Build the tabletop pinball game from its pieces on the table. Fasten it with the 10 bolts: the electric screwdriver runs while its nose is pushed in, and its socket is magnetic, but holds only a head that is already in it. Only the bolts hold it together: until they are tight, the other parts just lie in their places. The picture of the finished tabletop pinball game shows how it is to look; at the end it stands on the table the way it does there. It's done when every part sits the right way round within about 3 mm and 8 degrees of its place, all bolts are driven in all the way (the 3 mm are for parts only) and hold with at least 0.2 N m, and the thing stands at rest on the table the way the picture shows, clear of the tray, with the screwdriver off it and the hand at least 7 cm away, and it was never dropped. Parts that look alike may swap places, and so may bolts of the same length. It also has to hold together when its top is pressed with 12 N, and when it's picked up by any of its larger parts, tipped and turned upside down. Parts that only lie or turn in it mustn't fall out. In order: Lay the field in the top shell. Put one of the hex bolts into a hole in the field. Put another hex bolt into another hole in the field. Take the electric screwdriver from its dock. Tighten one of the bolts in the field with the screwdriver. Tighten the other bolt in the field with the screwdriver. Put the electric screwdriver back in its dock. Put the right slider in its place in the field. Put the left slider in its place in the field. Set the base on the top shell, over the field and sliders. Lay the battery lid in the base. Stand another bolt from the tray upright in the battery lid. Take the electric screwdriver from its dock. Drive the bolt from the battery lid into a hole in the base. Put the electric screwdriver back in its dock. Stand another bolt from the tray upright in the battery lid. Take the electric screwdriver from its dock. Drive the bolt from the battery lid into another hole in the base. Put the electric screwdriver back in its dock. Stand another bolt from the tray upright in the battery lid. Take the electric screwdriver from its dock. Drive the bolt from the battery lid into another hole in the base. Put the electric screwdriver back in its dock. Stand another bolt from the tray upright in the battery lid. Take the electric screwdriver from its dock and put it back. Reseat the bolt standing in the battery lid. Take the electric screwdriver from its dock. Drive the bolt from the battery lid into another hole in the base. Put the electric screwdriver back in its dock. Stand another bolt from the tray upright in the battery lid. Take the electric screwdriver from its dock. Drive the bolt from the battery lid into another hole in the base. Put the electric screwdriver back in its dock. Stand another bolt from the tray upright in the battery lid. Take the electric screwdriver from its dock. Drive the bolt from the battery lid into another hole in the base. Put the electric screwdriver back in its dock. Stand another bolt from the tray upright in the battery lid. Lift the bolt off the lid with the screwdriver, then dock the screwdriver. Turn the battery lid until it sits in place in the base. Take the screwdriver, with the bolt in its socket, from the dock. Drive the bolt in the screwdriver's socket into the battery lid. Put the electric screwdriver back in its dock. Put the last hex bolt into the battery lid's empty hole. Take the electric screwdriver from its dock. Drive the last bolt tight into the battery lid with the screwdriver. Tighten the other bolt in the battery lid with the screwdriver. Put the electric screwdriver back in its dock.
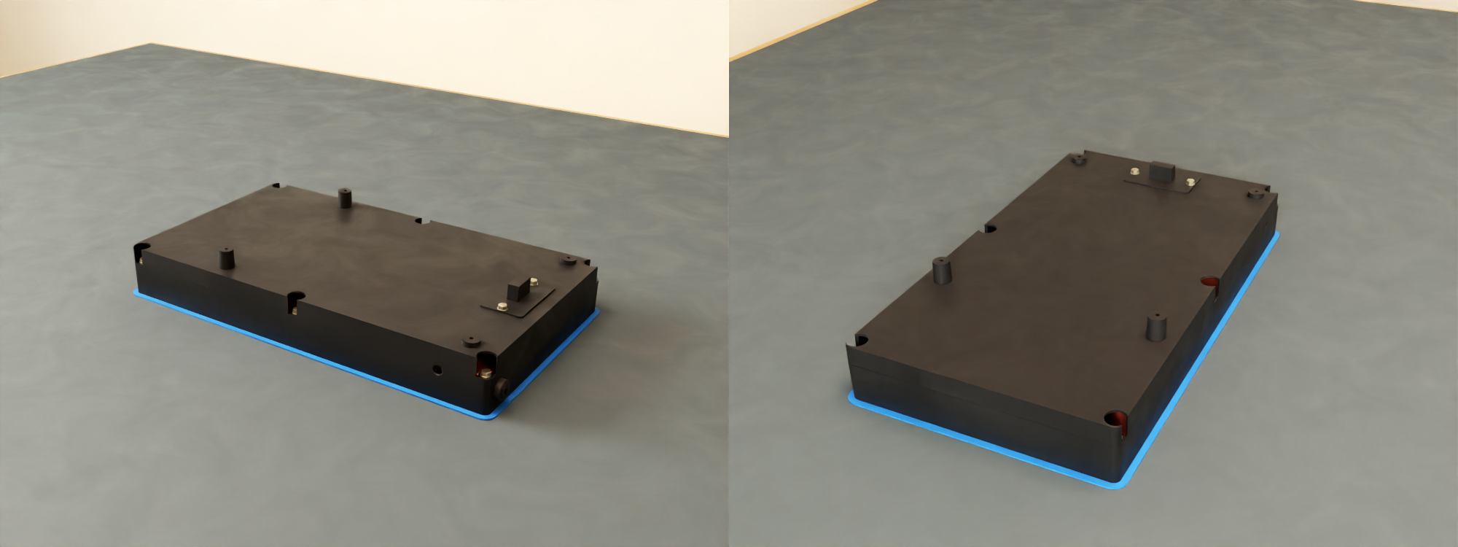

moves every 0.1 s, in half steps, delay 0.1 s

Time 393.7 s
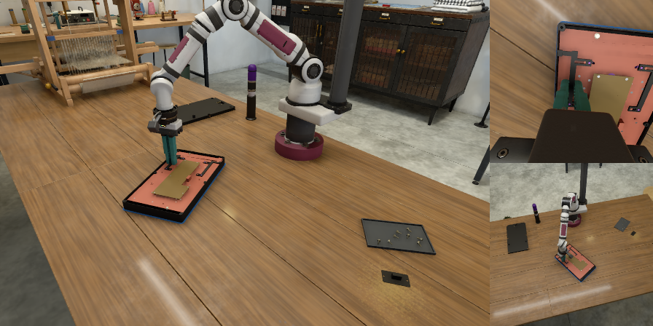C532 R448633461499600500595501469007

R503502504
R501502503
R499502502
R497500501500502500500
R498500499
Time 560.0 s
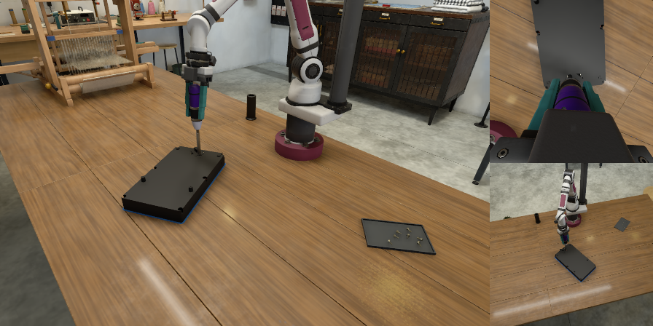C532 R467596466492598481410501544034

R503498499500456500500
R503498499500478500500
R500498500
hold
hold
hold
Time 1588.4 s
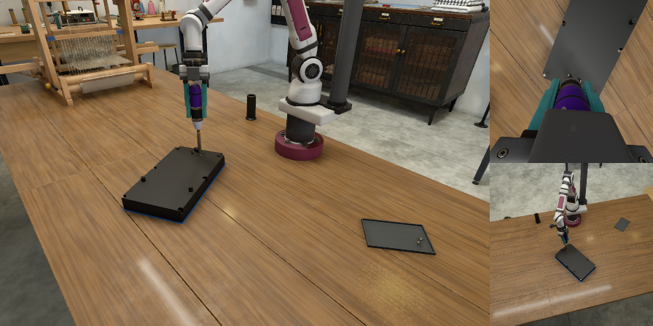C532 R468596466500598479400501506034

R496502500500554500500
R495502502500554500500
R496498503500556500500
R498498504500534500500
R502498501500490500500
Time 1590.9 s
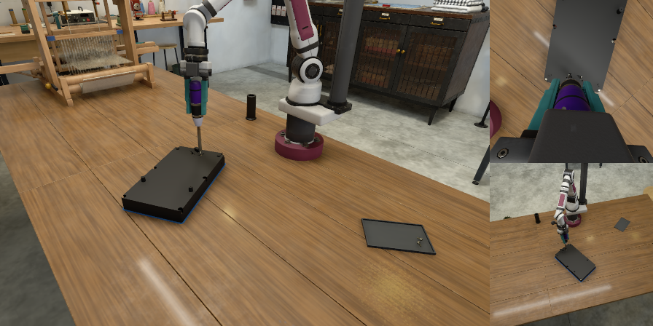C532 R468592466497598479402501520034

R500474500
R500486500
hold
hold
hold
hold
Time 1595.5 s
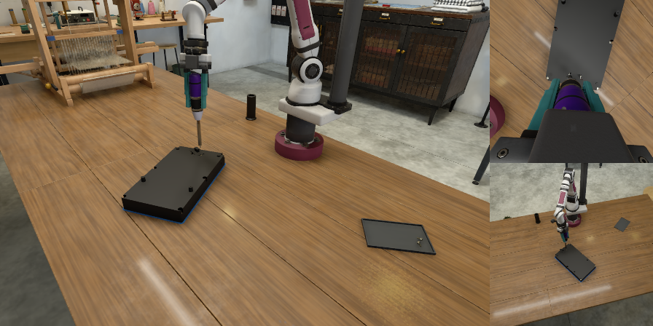C532 R468588466497598479402501520034

hold
hold
hold
hold
hold
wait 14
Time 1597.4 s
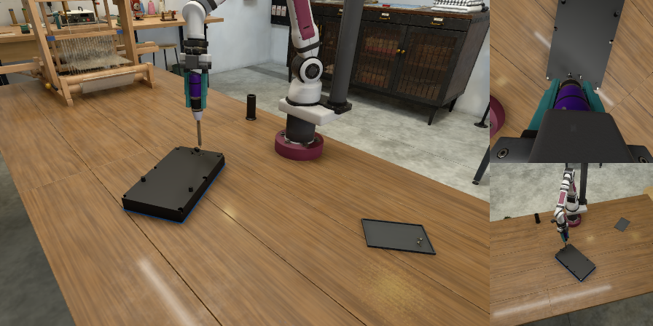C532 R468588466497598479402501520034

hold
hold
hold
hold
hold
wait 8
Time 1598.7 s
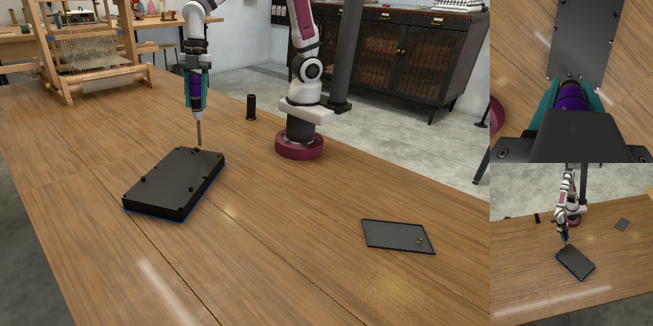C532 R468588466497598479402501520034

hold
hold
hold
hold
hold
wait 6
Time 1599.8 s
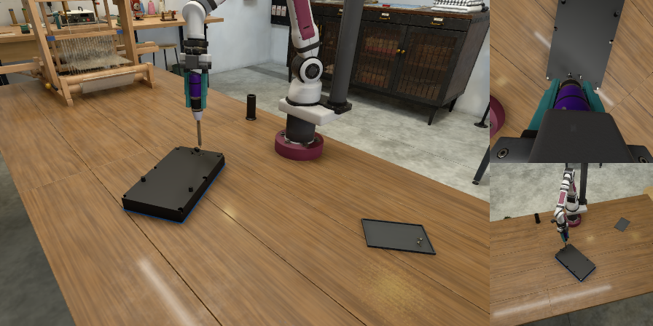C532 R468588466497598479402501520034

hold
hold
hold
hold
hold
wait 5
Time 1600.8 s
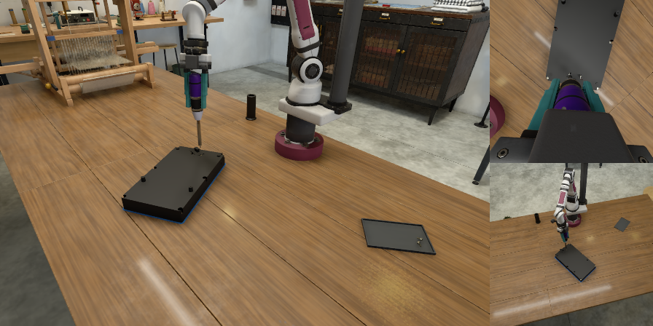C532 R468588466497598479402501520034

hold
hold
hold
hold
hold
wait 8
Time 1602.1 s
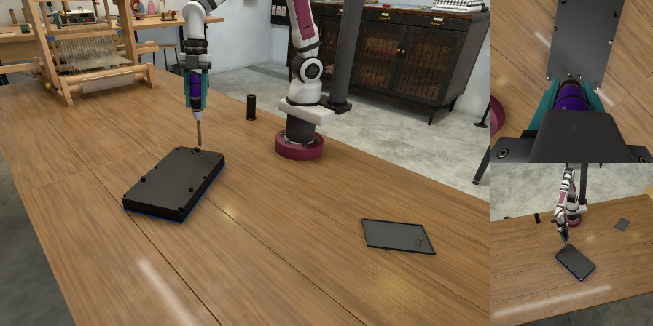C532 R468588466497598479402501520034

hold
hold
hold
hold
hold
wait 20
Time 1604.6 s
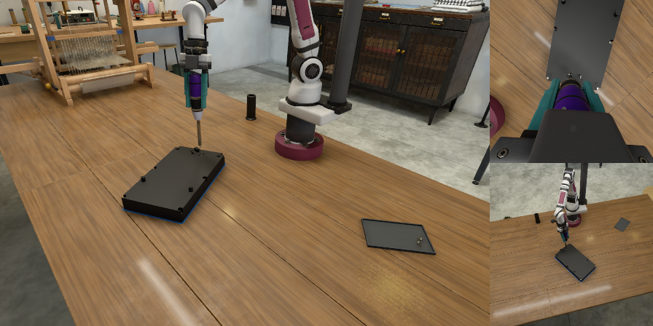C532 R468588466497598479402501520034

hold
hold
hold
hold
hold
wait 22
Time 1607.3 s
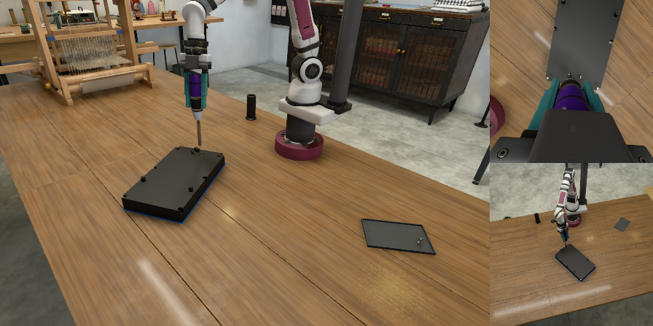C532 R468588466497598479402501520034

hold
hold
hold
hold
hold
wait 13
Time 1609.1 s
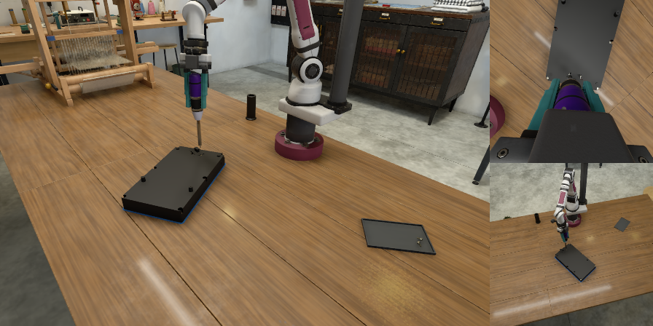C532 R468588466497598479402501520034

hold
hold
hold
hold
hold
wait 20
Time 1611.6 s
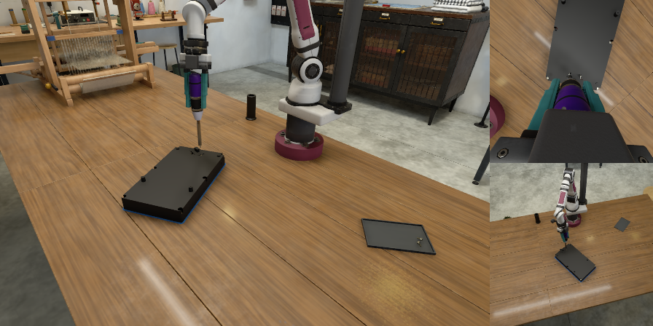C532 R468588466497598479402501520034

hold
hold
hold
hold
hold
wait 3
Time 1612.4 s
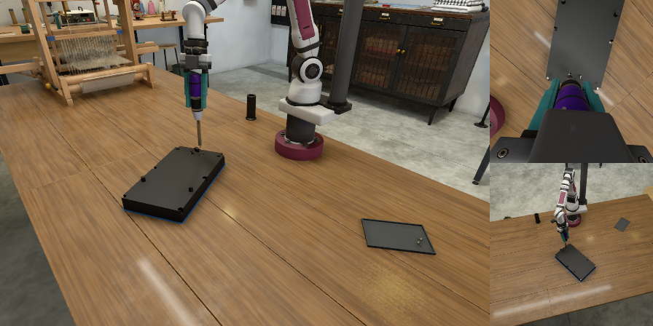C532 R468588466497598479402501520034

hold
R499498493500492500500
R499500484498482499500
R503500472496470498500
R508498459496456498500
R510496454495446497500
R509498451493442496500
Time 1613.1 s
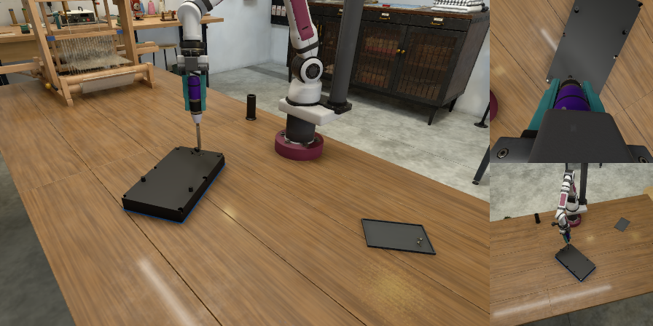C532 R469588459503597478400503497034

R510496449493440496500
R511496447495438497500
R510498445493438496500
R511502443493438496500
R510498446495442497500
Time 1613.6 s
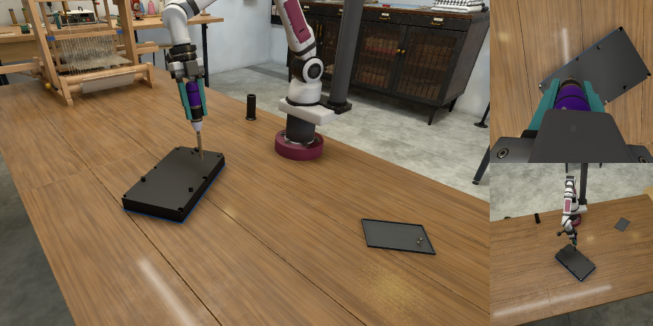C532 R472588445520596480418505443034

R509494451496448495500
R506506467496464495500
R503520486496484498500
R500518496497496501500
R501506498
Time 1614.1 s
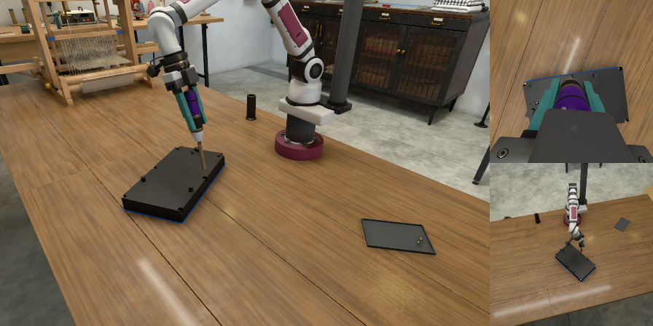C532 R474590434530594486447504416034

R500498500502500501500
hold
hold
hold
hold
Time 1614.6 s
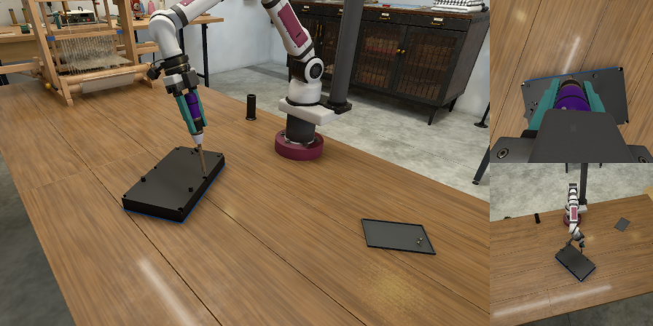C532 R474591434529595486447504415034

hold
hold
hold
hold
hold
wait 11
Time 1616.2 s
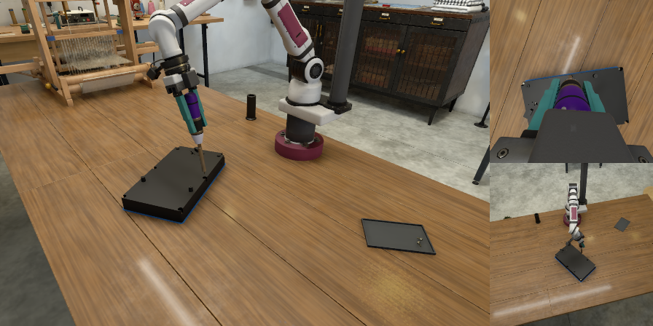C532 R474591434529595486447504415034

hold
hold
hold
hold
hold
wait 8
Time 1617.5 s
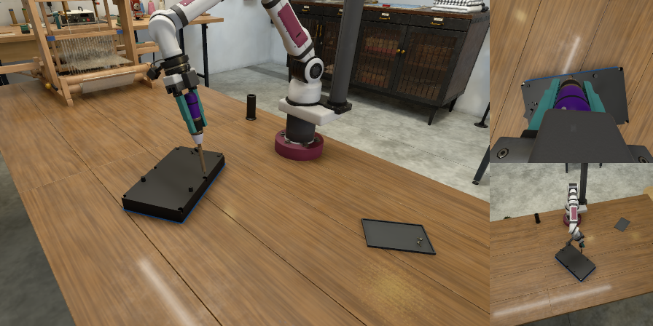C532 R474591434529595486447504415034

hold
hold
hold
hold
hold
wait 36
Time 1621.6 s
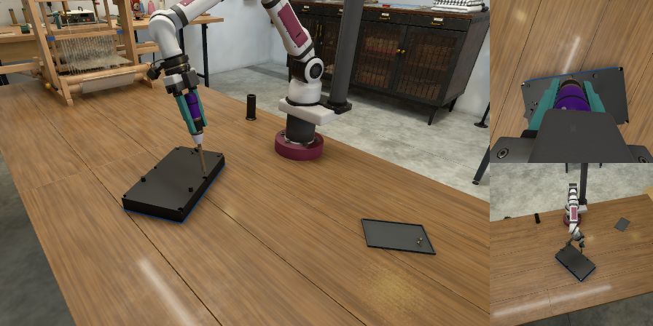C532 R474591434529595486447504415034

hold
hold
hold
hold
hold
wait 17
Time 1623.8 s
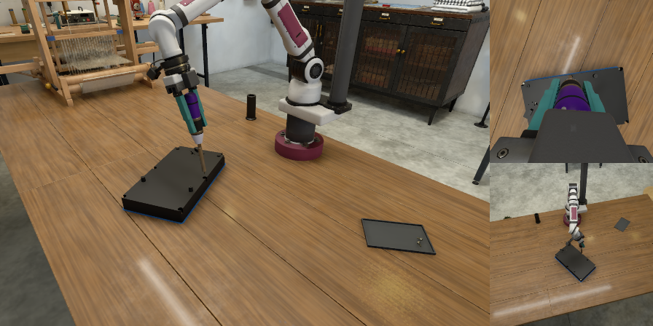C532 R474591434529595486447504415034

hold
hold
hold
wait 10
R499508502
R499520502
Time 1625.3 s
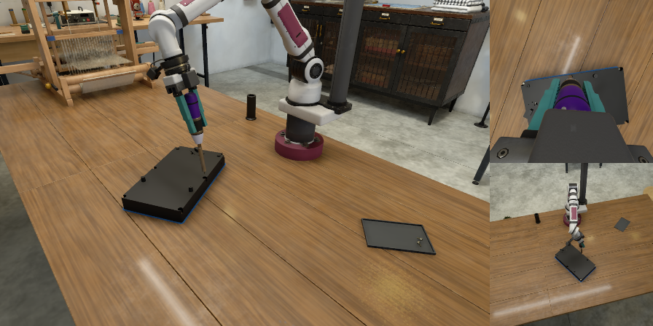C532 R474591434529595486447504415034

R503522499
R506518496
R506514496
R503512499
R497504501
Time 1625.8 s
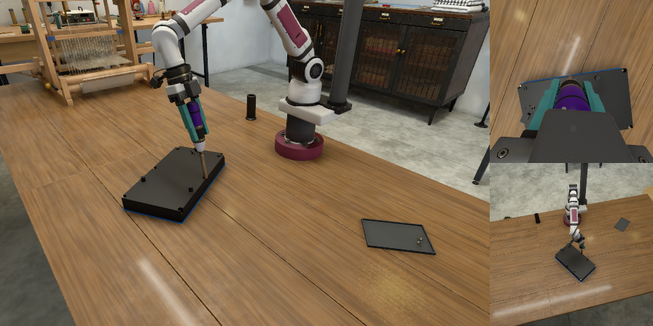C532 R475597433529595486447504415034

R496502500
R495502502
R495502502
R495498502
R495498502
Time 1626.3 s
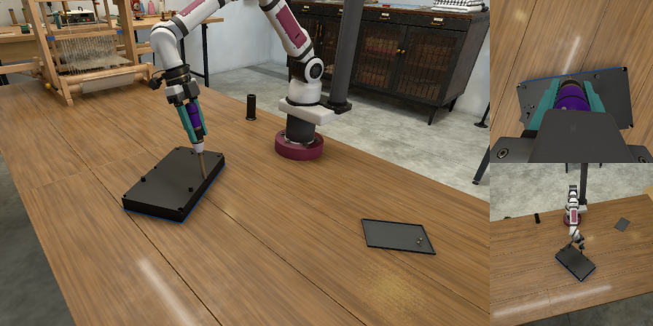C532 R474597433529595486447504415034

R498498499500500504500
R505498498502500510500
R509498496503500513500
R509498496503500513500
R509498496503500511500
